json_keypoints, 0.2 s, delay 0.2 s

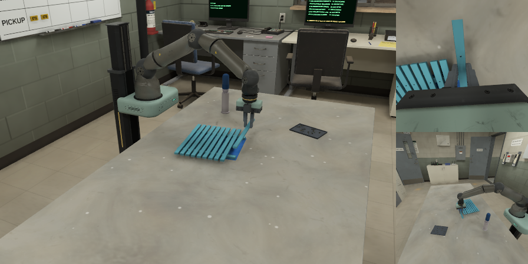R 689 -143 56, 0 1 -100, 100 7 0, 17. Base. Camera 1151 -1594 725, -41 81 -42, 90 44 -2
{"arm": {"points": [688.5, -144.7, 176.0, 670.5, -144.2, 56.0, 707.0, -141.6, 56.1]}, "base": [0.0, 0.0, 0.000]}

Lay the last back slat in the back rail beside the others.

{"arm": {"points": [690.3, -158.5, 173.7, 675.1, -158.2, 53.7, 705.9, -156.7, 53.8]}, "base": [0.0, 0.1, 0.000]}
